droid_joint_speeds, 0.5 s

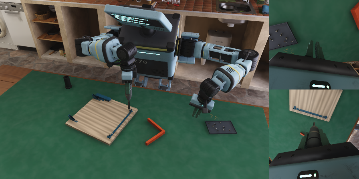R joints 138 11 -84 81 -76 101 -33, 515 -10 252, 0 -1 -100, -97 -26 1, 35. L joints 139 72 -112 116 -77 80 33, 429 342 80, -9 -17 -98, -13 -98 18, 8. Torso joints 328. Base. Camera 1317 261 889, -76 -23 -60, -27 96 -1

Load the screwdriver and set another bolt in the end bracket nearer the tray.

[0.00, 0.00, 0.00, 0.00, 0.00, 0.00, 0.00, 0.77, 0.02, 0.48, 0.08, -0.04, -0.32, 0.25, 0.50, 0.92, 0.000, 0.000, 0.000, 0.000]
